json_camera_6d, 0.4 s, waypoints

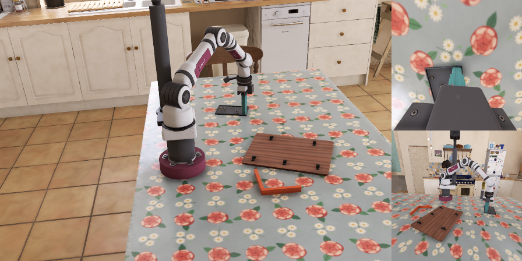R 223 -87 1894, 6 88 47, -41 45 -79, 0. Camera 819, -7 -89 -46
{"arm": {"position": [0.223, -0.087, 1.894], "rotation": [0.909, 0.148, -0.390, -0.413, 0.452, -0.791], "gripper": 0.000}}

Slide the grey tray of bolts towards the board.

{"arm": {"position": [0.247, -0.080, 1.879], "rotation": [0.910, 0.141, -0.389, -0.409, 0.448, -0.795], "gripper": 0.000}}
